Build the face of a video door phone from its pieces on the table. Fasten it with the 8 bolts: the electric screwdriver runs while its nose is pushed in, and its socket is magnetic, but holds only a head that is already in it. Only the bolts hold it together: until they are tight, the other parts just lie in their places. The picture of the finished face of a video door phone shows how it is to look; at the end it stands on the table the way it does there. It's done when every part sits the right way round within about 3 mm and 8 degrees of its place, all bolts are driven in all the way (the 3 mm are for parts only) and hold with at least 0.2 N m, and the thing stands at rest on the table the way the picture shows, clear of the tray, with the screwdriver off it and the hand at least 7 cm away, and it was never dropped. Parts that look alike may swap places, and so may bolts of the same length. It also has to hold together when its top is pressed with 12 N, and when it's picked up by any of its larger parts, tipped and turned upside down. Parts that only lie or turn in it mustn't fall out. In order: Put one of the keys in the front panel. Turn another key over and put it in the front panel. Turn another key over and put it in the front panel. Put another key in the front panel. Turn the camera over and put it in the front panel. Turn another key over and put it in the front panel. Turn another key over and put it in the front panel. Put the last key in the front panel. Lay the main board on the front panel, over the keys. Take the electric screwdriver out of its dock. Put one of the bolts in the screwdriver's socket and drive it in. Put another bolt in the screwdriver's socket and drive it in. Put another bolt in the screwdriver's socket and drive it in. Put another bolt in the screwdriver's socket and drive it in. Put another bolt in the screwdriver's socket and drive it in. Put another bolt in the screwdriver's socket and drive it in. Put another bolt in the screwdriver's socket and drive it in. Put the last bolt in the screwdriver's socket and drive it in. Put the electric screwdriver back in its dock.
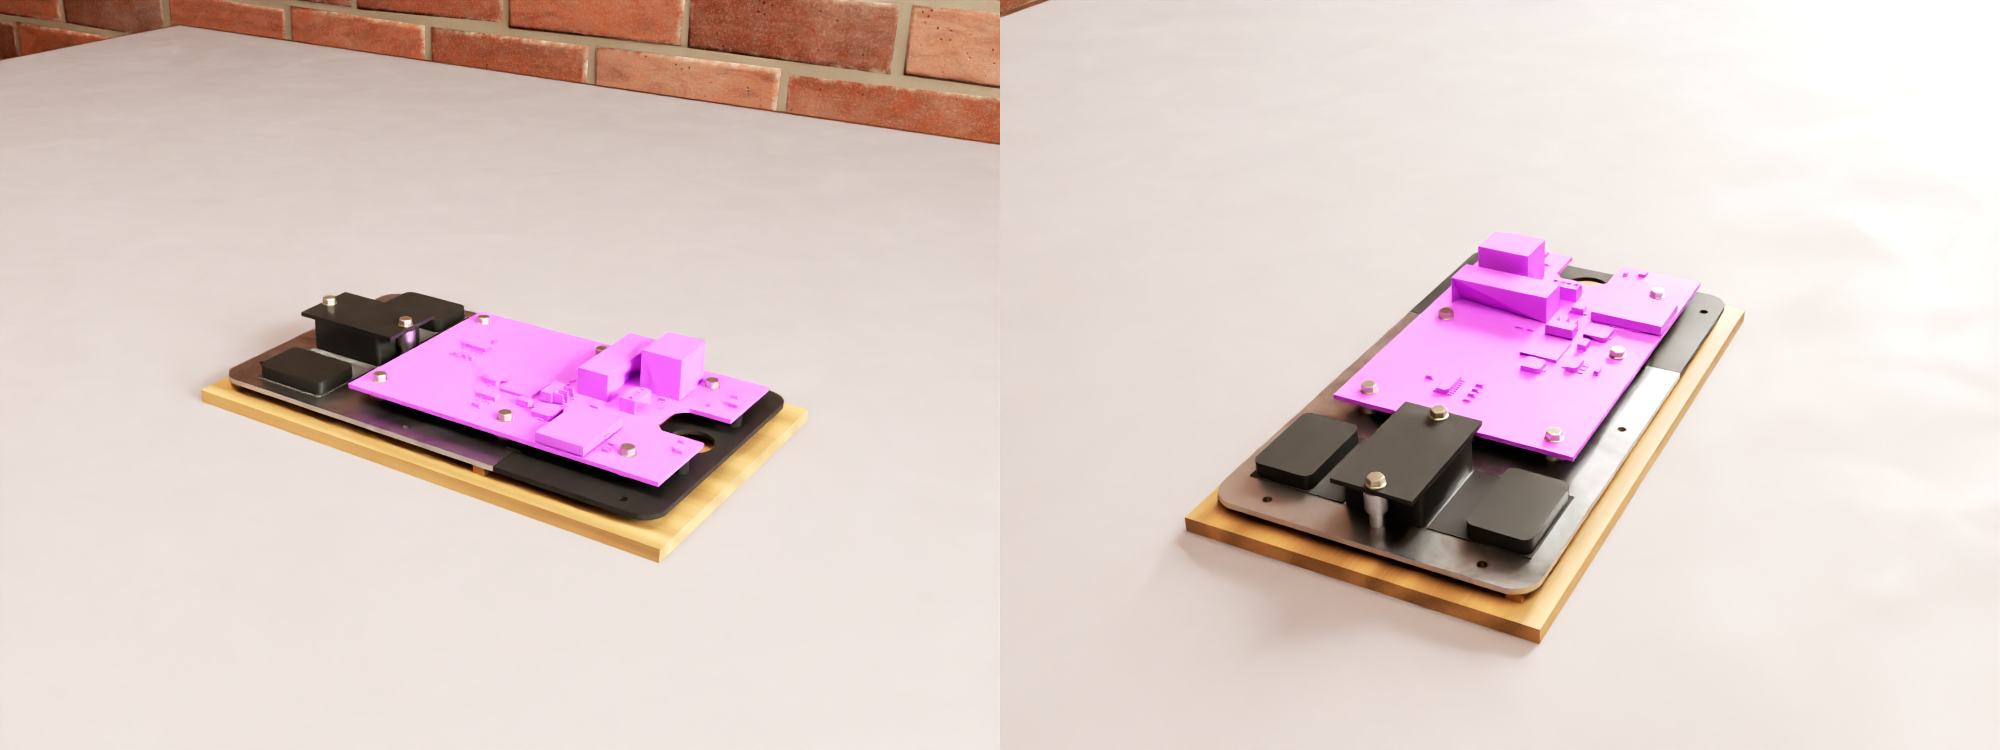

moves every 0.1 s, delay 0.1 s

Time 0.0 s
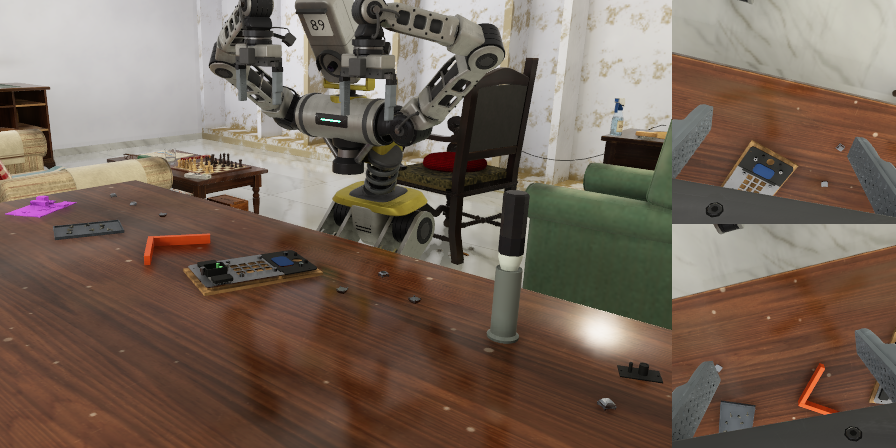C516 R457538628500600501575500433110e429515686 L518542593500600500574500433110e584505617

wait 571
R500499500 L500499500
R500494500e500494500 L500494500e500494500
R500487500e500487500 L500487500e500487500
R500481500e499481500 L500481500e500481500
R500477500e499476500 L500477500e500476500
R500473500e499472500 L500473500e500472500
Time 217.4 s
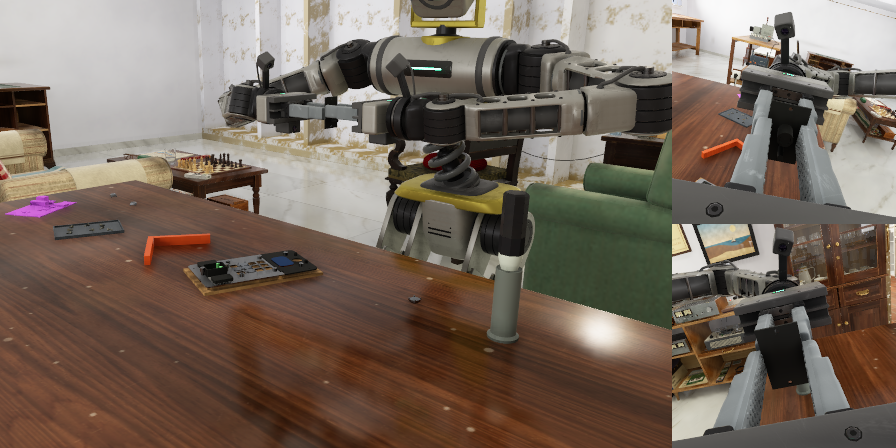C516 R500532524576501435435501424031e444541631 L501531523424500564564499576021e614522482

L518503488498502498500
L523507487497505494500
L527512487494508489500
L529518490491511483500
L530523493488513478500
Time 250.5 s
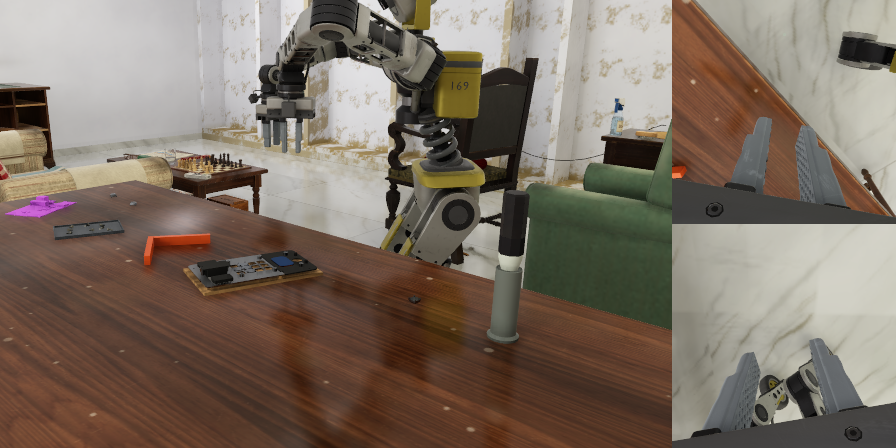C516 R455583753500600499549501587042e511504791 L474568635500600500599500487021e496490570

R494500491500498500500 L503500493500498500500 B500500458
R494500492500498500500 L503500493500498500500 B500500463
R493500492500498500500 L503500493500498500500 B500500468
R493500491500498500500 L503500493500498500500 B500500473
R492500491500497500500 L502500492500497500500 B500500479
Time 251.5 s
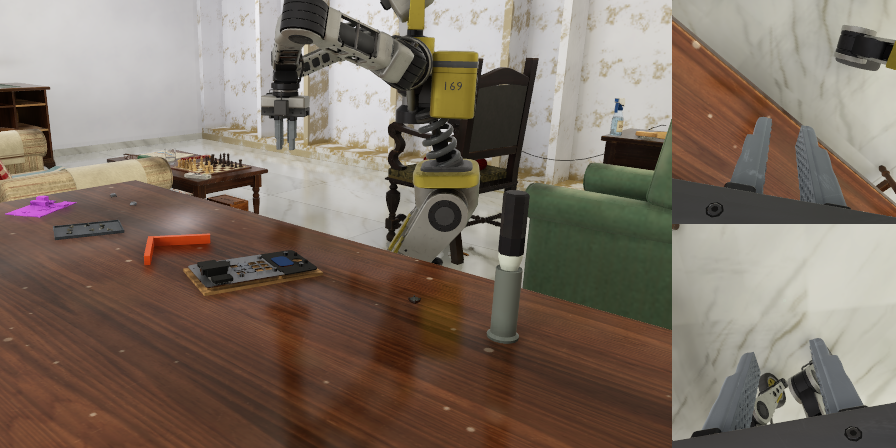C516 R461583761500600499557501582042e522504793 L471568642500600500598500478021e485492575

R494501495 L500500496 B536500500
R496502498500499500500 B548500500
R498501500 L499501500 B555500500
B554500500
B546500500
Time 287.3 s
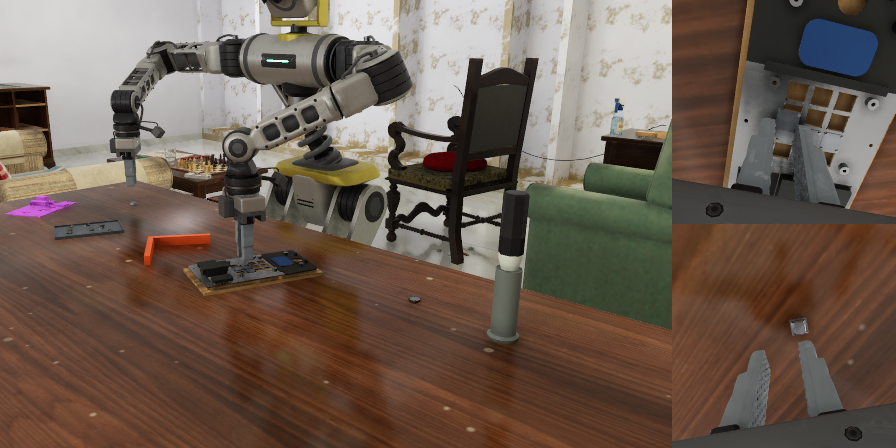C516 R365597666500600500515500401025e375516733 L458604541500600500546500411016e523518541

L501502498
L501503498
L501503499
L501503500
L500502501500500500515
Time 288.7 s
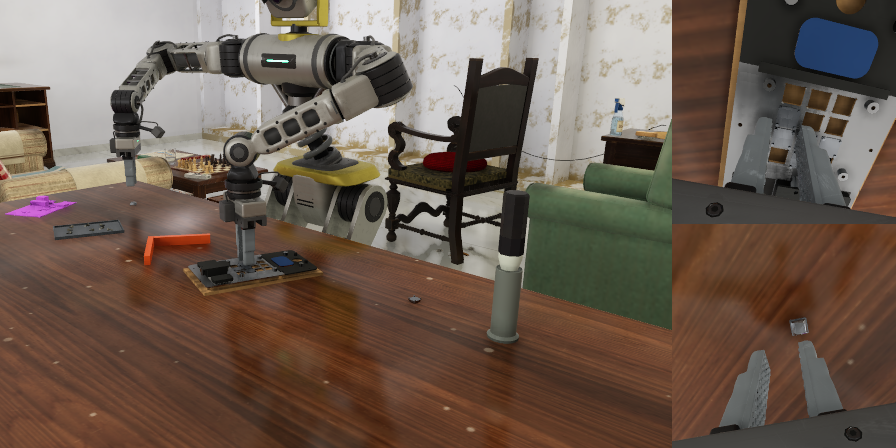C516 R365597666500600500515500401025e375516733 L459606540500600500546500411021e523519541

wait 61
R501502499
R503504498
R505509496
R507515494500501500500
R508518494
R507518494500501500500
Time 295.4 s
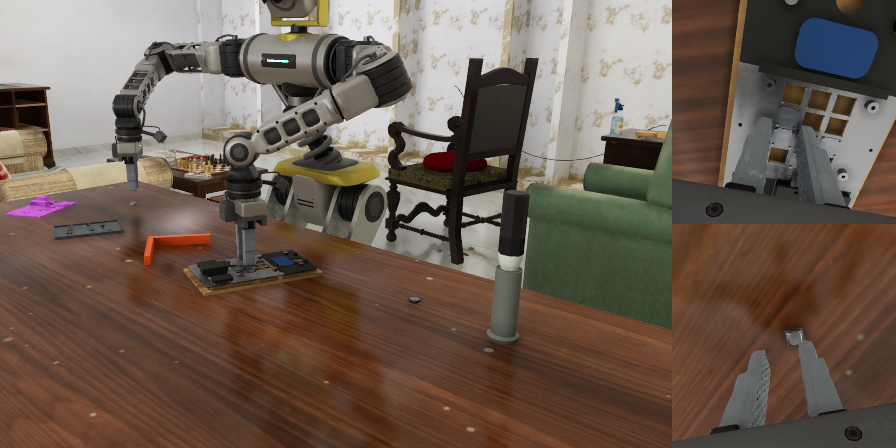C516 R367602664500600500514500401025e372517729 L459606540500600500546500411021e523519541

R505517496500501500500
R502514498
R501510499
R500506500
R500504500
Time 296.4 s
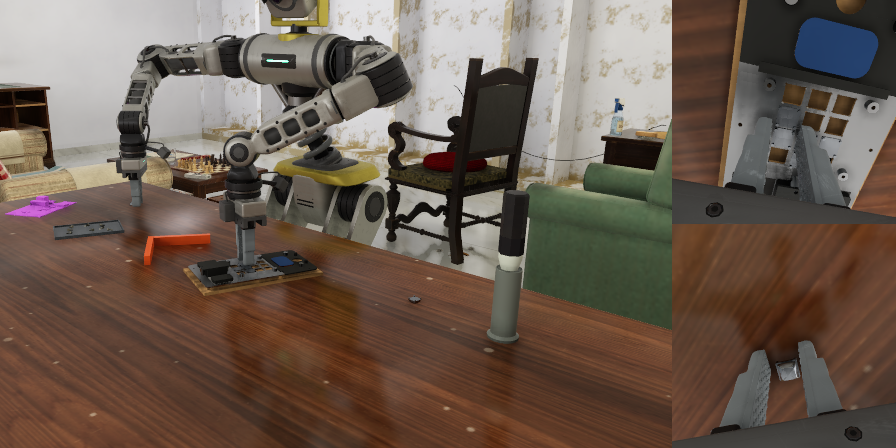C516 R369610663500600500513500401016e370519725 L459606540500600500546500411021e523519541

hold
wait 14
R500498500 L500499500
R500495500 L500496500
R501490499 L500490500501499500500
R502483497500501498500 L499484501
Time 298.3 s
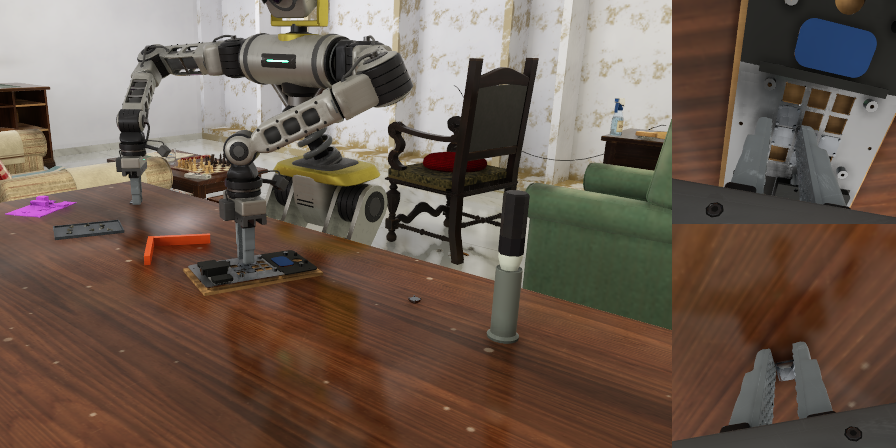C516 R369608662500600500513500401016e371519726 L459604540500600500547500412021e523518541

R505478493499502495500 L498479503503497501500
R511475485497504490500 L496478507507493502500
R518475476496506485500 L493479511512488502500
R525477466495508479500 L489482516517483502500
R530479460493510475500 L486486520521480503500
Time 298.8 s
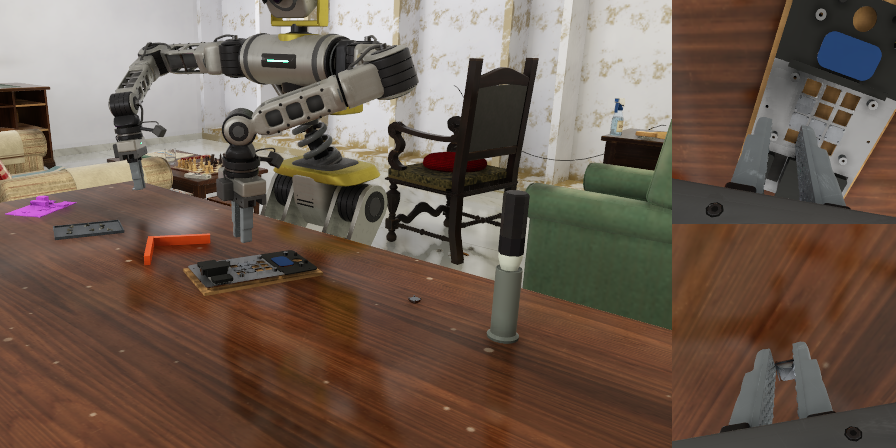C516 R377595652522597493503492400016e369517724 L456593545496599516561515422021e526516542

R533479456492512472500 L484489522523478503500
R533479453492513471500e490502476 L483489523524477502504
R531478451492512470500 L483489524525477502500
R530477451491512471500 L483488523526477501497
R531476452491513471500 L484488523526477500500
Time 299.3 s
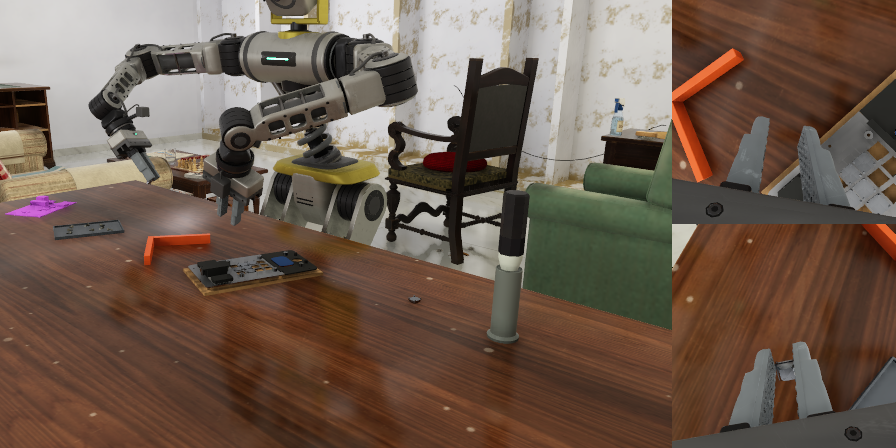C516 R393584628563572471475484405016e364520711 L447587557478582552584543467024e526520542

R531475453491514471500e496514480 L482486523526478500500
R530475453491514471500 L483486523527479500500
R529475453491513471500 L482486521527480499500
R529476454491513472500 L482486521528480499500e504512502
R527479456492513474500e504529480 L481486521528481499500
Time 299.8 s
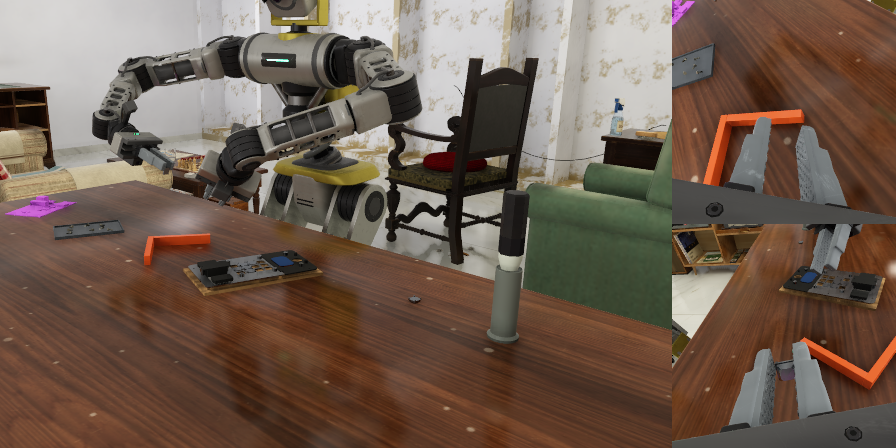C516 R407572605579531448448490415016e363528702 L438580567457555572588545518022e529526543

R525482461493511478500 L482486519529482499505
R521485468494508484500 L482486518529483499500
R516491477496506489500 L483487517529483498500
R512495484498504494500 L484486516527485498500
R509498491 L487488513524488499500
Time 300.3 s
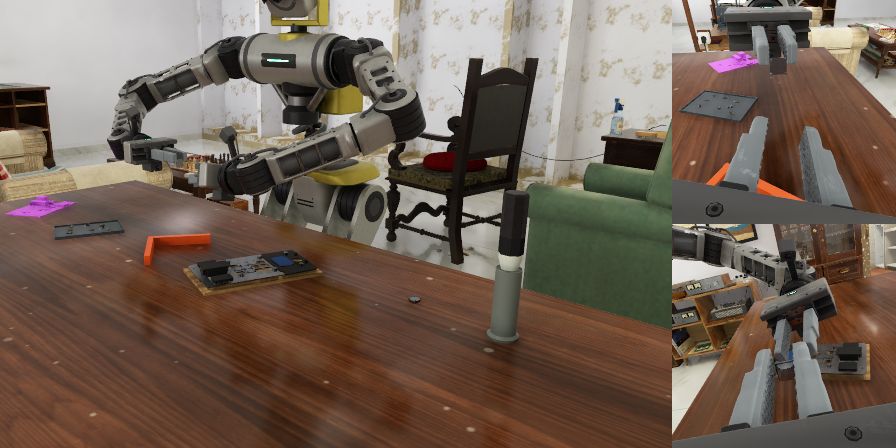C516 R418564588575501434434500425016e366541693 L429573577434517573575519563027e531535545

R505499496 L490491510519490500500
R502500499 L494494506513493500500
L497496504507496500503
hold
L499500500501500500494
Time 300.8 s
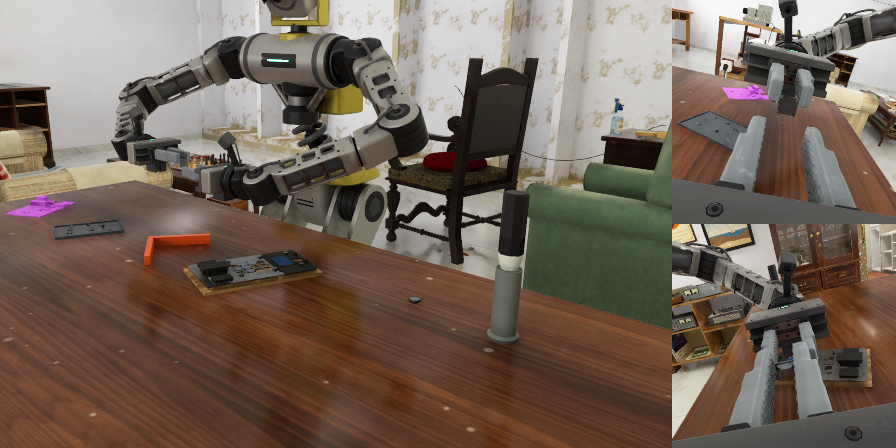C516 R420563586575500434434500425016e367543691 L425569581425500566566500575030e533542548

hold
hold
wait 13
L500500501
L498500503500500499500
L495500505499500498500
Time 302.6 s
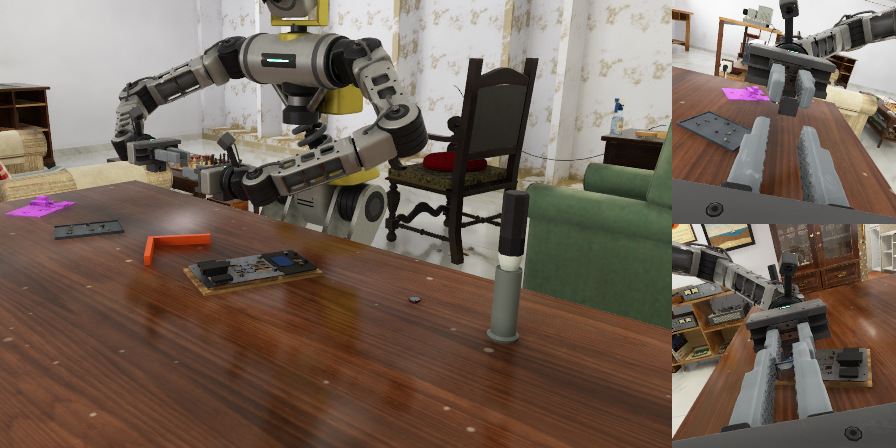C516 R420563586575500434434500425016e367543691 L425569581425500566566500575024e533542548

L492500507498500498500
L491500509
L491500509499500498500
L492500507
L495500504
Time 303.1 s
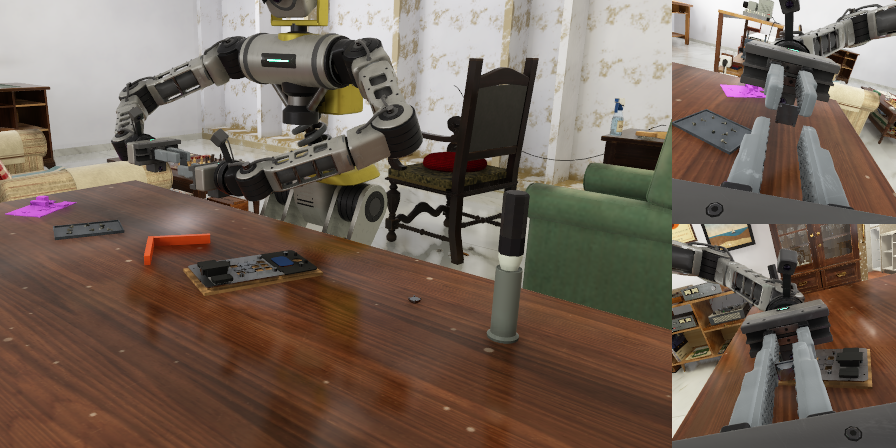C516 R420563586575500434434500425016e367543691 L421569585425504566566499575024e529542547

L497501502
hold
hold
L500500500500500500486
hold
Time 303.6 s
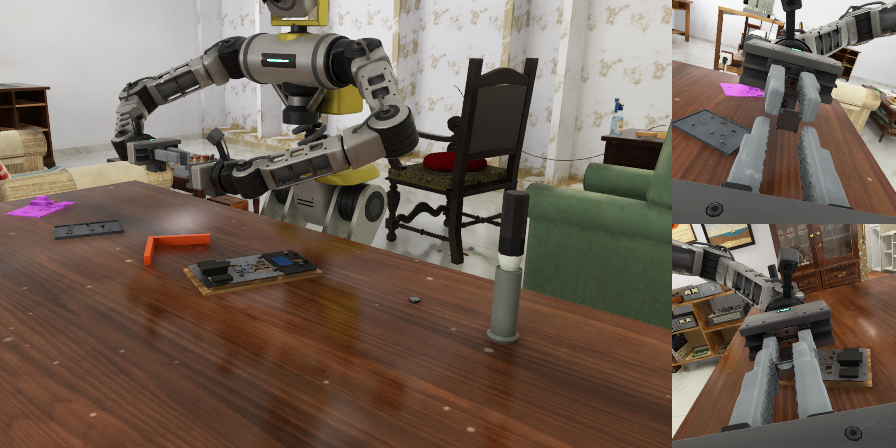C516 R420563586575500434434500425016e367543691 L419569586425504566566499575024e528542547

hold
hold
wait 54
R501500500500499500515
R501500500500499500509
hold
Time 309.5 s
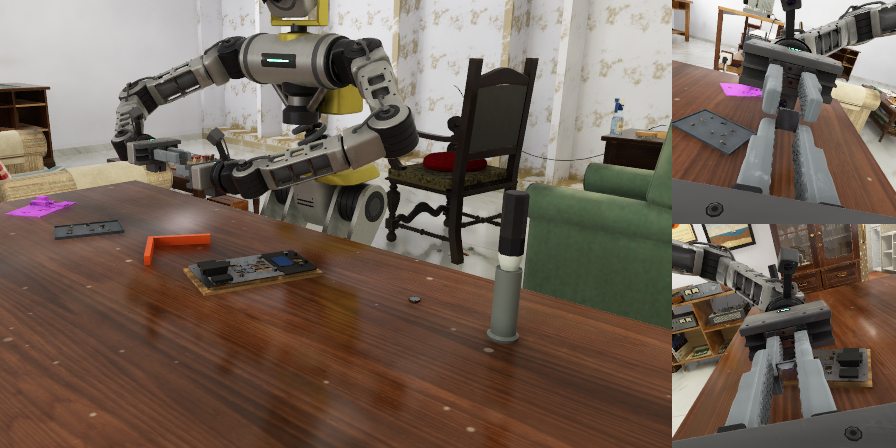C516 R420564586575500434434500425028e367543690 L419569586425504566566499575016e528542547

R499500500
R498500501
R495500504
R490500508501500500500
R485501512502500500500
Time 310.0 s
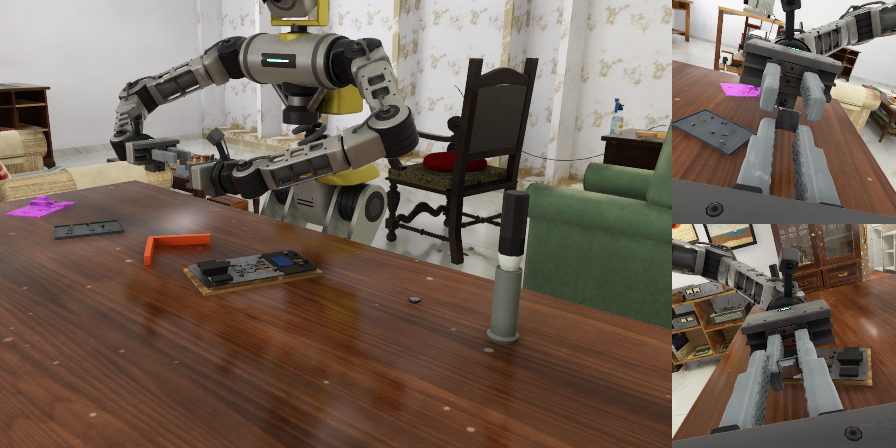C516 R418564588575501434434501425025e366542692 L419569586425504566566499575016e528542547

R477503517505500501505 L501500499500500499500
R470506522509500502500e494479518 L504500497501500498500
R464509525514499503507 L507501494503501494500
R460513526519499504500 L509504491505502488500
R456515526523500506509 L511506488507503482500
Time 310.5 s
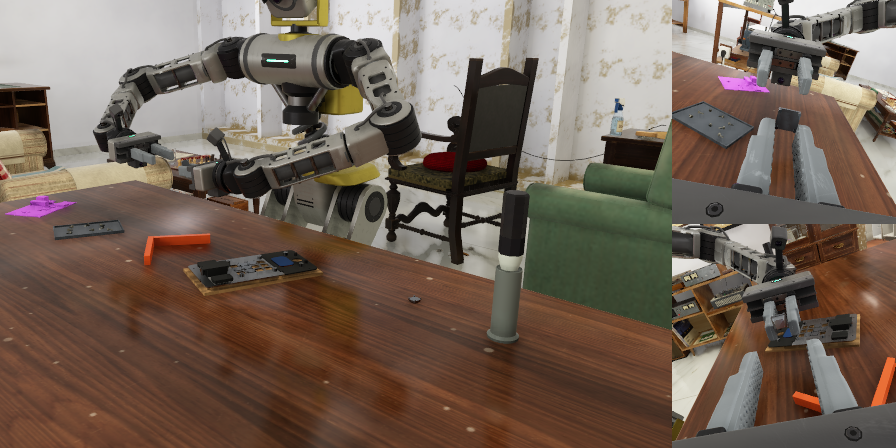C516 R402567599575517436434513426037e364532701 L422570584427508567567490574016e529539546

R453517527525501507500 L514508487509503476500e498473491
R452517527525502507509 L516510486511502471500
R452518527526504507500e498480503 L516510485511501468500
R452517526526505508509 L515511485510499467500
R452515526525506509500 L515510484509497467500
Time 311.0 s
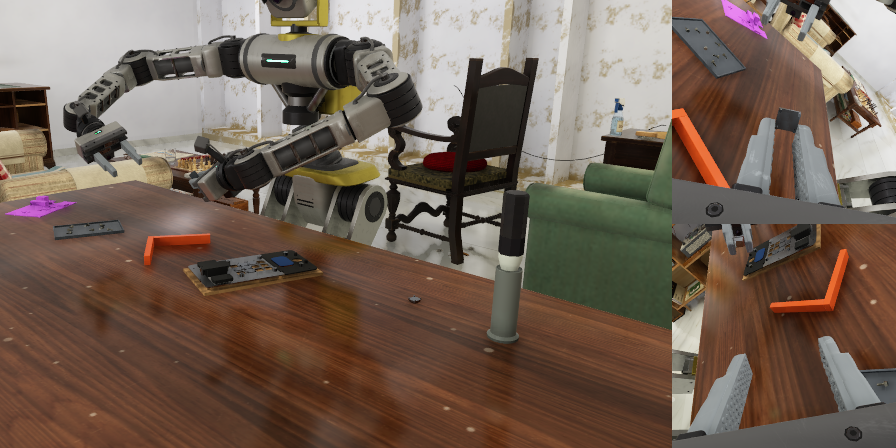C516 R379575612569549447429534439064e363523705 L429574577437528572554449567016e528528543

R452516526524508510509 L515511484507495467500
R452517526523509511500 L515510485506493467500
R451518527522510512508 L515510485505491467500
R451517527521511512500e498489494 L516510484504489467500e493480499
R451515527520513513509 L516510484503487468500e497487500
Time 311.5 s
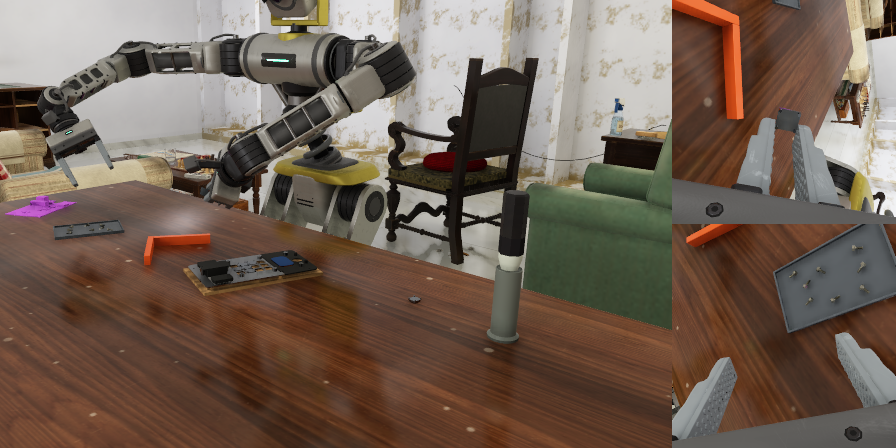C516 R351585628547582467413539472081e362516703 L438581568455556570500422562016e523512541

R452515527519513514500 L516510484501485469500e501492500
R452515526518514515509 L516509483500483470500e503495500
R451514526517515516500e499497491 L515509483499482471500e502496501
R453515525515514516507 L515510482497480472500e500495501
R456516524513513515500 L515509482496478473500e501495501
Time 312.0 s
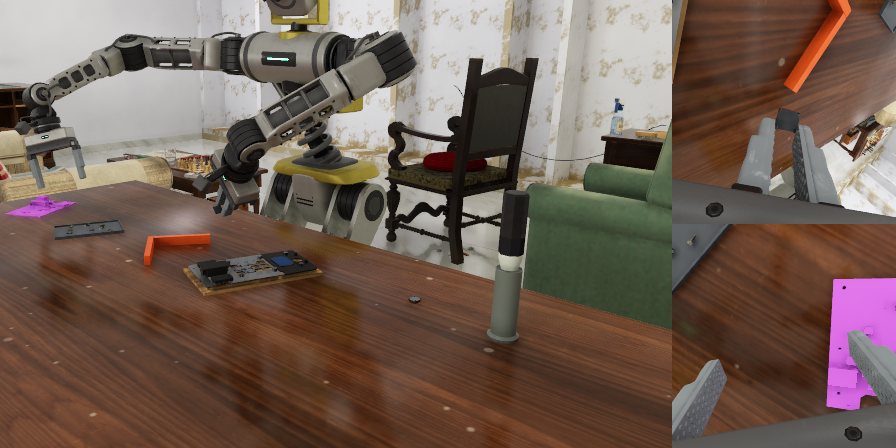C516 R328592642520597486402521504106e361512700 L446586560469575559447435554016e524510541

R463514520511511513504 L515507482494477475500e503497500
R472513515508509510500 L516510482493476476500e503498500
R481511510505506507500 L515510482492474478500e503497500
R490509506502503504500 L515509482492472480500e503498501
R497505501 L515507481490472482500e504497501
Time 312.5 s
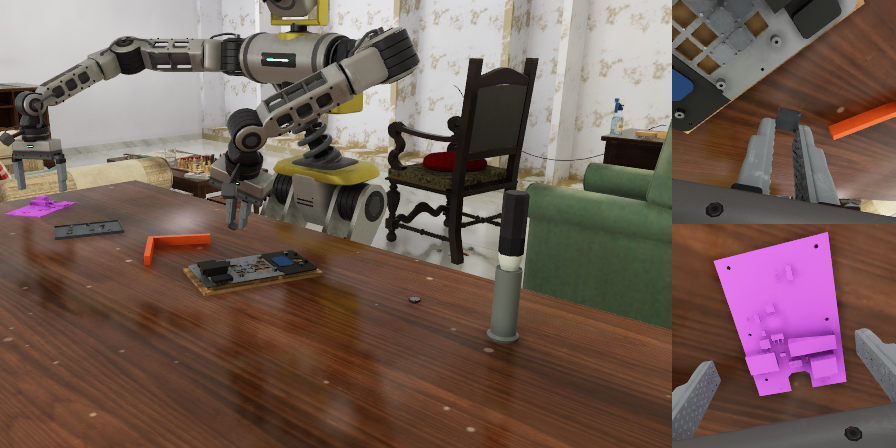C516 R312599650501600499403501522110e361514694 L454590549485592536405476522016e526507542

L515508481489471484500e505501501
L514507481488470487500
L514510481488470489500e504502500
L512509482488473491500
L511511485489476493500e502507500
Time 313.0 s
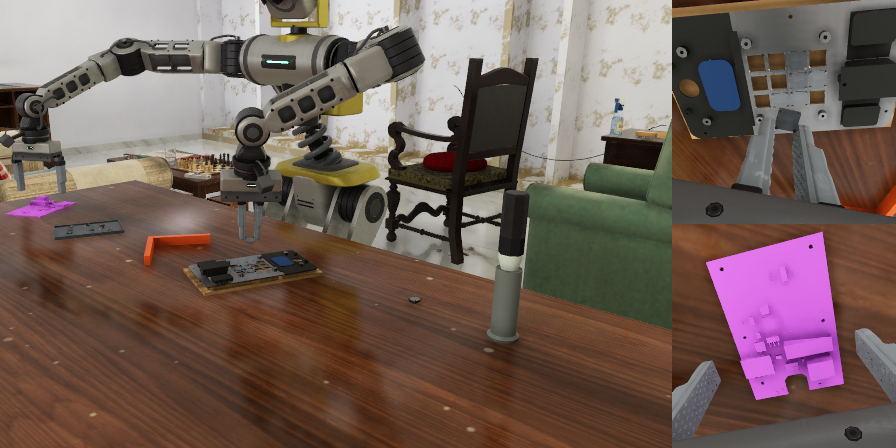C516 R312599650500600499403501522110e361514694 L462595539495599511404499472016e528508542

R500501500 L508512489491482495500
L506514493494487497500
L503515496497493498500
L502516498499497499500
L500513499
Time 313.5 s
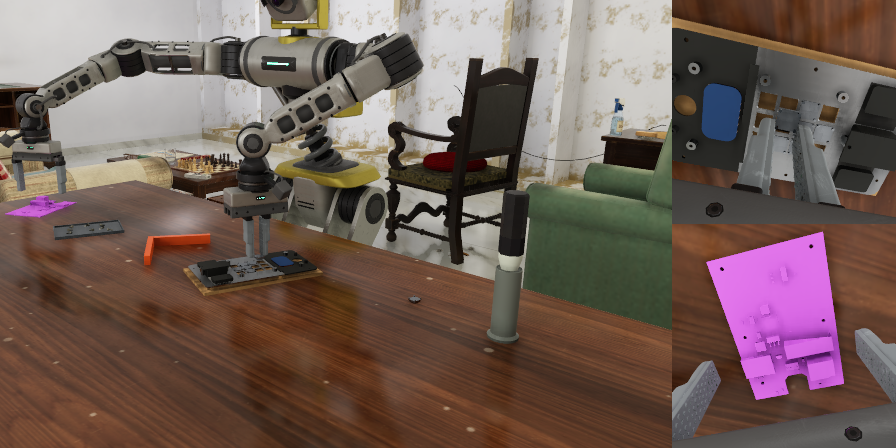C516 R312599650500600499402501522110e361515695 L465603535500600500412500453016e527511542

L500508500
L500504500
L500502500
hold
hold
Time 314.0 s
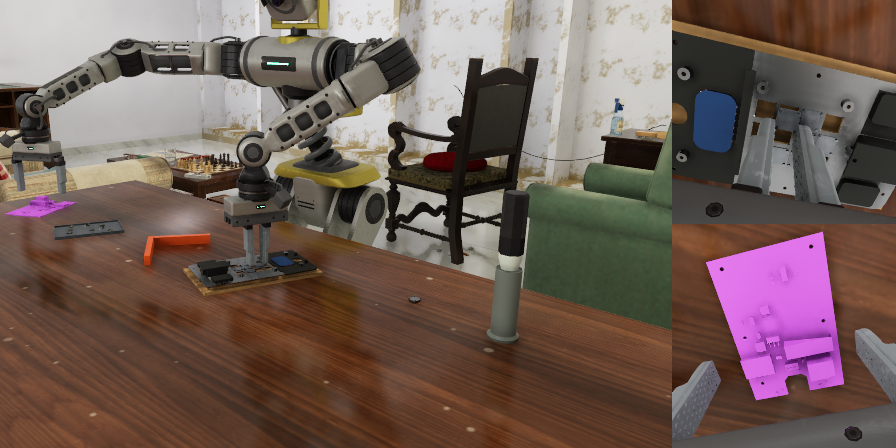C516 R312599650500600499402501522110e361515695 L465605535500600500412500453016e526512542

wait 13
L500501500
L501503500e501505500
L500504500499499499500
L500503500499499499515e501507500
L500501500500500500505
L501501500500500500500
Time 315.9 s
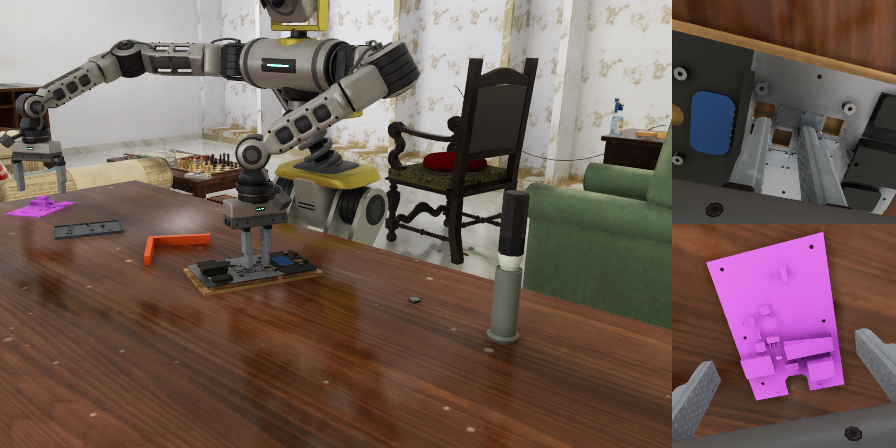C516 R312599651500600499402501522110e361516695 L465606535500600499412500452025e527515542

hold
hold
hold
hold
hold
hold
hold
hold
hold
L500500500
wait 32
L500497500
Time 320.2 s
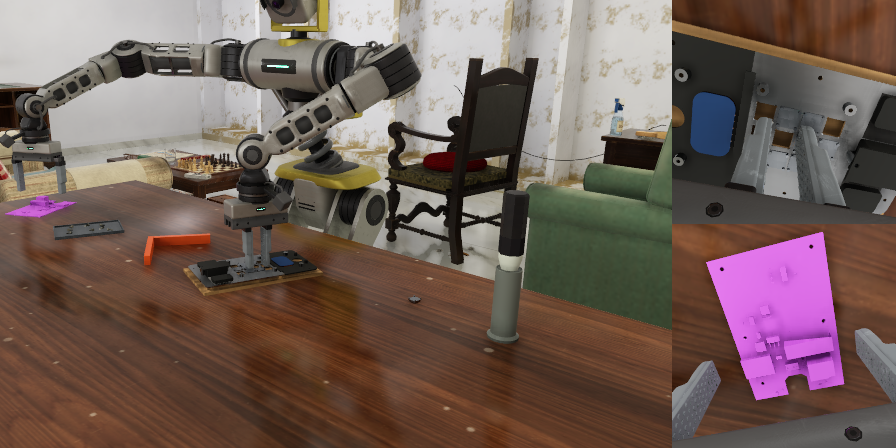C516 R312599650500600499402501522110e361516695 L465606535501600499412500452021e526515542

L500493500
L501487500500501500500
L504482499500503500500
L512479495500506500500
L520480492500511500500
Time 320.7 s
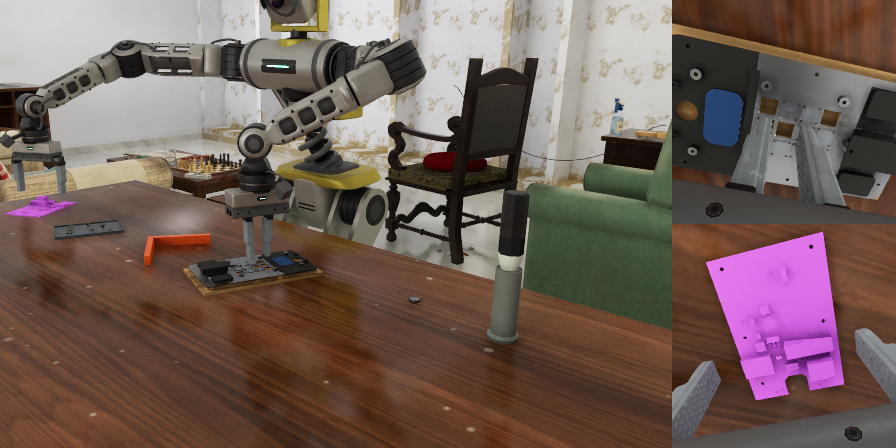C516 R312599650500600499402501522110e361516695 L467599534500600499410500457021e531512542

L531485488501517500500
L541491484501522500500
L548495481500525499500
L550498480500527499505
L550500480500528500500
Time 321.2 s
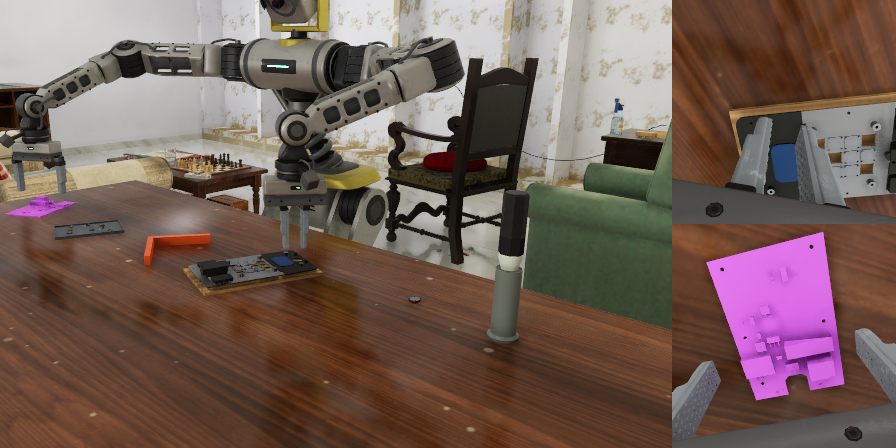C516 R312599650500600499402501522110e361516695 L486594527500600500400500490021e547512547

L550501479500528500500
L549501479500528500500
L549502480500528499500
L550504480500528499500
L550506481500528500500
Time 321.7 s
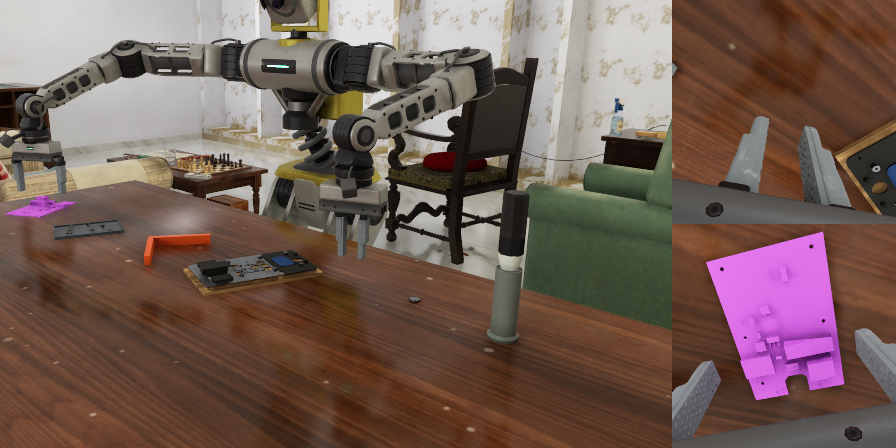C516 R312599651500600499402501522110e361516695 L515595515500600500410500545026e567517559

L545506483500525500503
L538505485500521500500
L528503489500516499495
L519502493500511499500
L509501497500506500500
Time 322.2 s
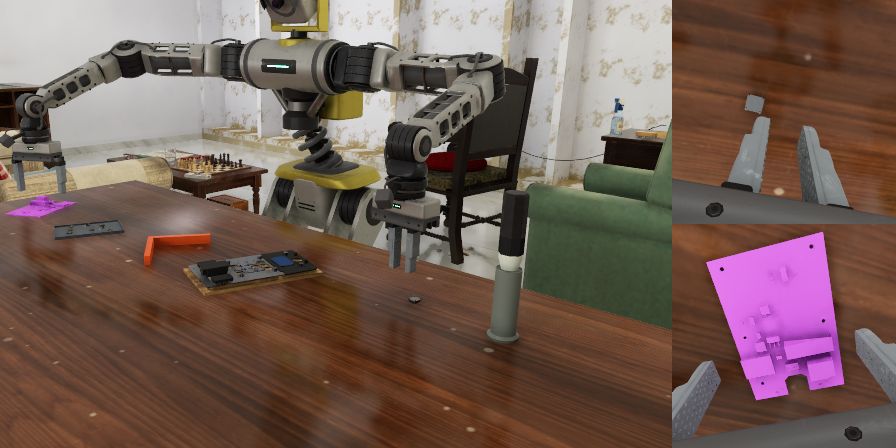C516 R312599650500600499402501522110e361516695 L533597508500600500431500572024e572519564

hold
hold
L500500500
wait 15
L501501499
L502504497
L504509495
